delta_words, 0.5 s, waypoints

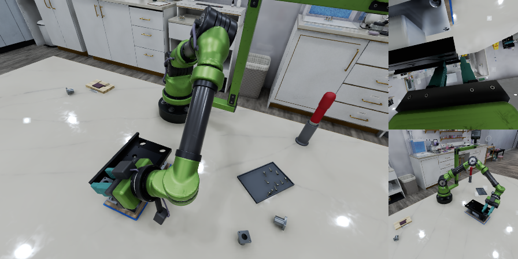R -184 397 251, -82 48 31, -37 -3 -93, 35. Camera 500, 4 67 74, 100 -6 0

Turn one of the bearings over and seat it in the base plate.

R right 7 up 25 near 3 tipright 2 open 1
